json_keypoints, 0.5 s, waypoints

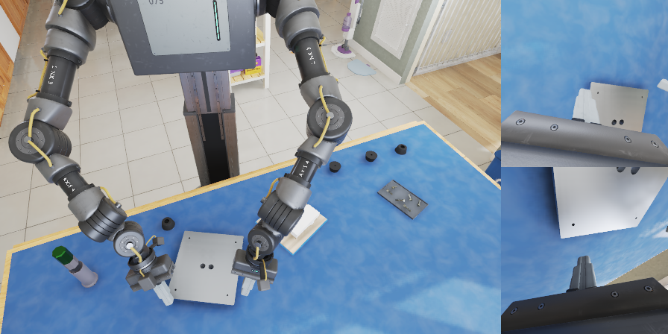R 646 -108 75, 47 33 -82, -15 94 29, 0. L 639 103 79, 28 -30 -91, -25 -94 23, 0. Base. Camera 935 114 929, -66 3 -75, 7 100 -2
{"right": {"points": [590.1, -147.3, 173.5, 647.4, -117.3, 71.9, 644.4, -98.4, 77.8]}, "left": {"points": [605.1, 138.2, 188.3, 636.7, 93.2, 81.2, 641.7, 112.0, 76.6]}, "base": [0.0, 0.0, 0.000]}

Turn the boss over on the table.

{"right": {"points": [592.0, -145.9, 162.9, 650.1, -114.5, 62.2, 646.7, -95.4, 68.2]}, "left": {"points": [604.8, 138.0, 188.4, 636.5, 92.9, 81.3, 641.5, 111.8, 76.8]}, "base": [0.1, 0.0, 0.000]}
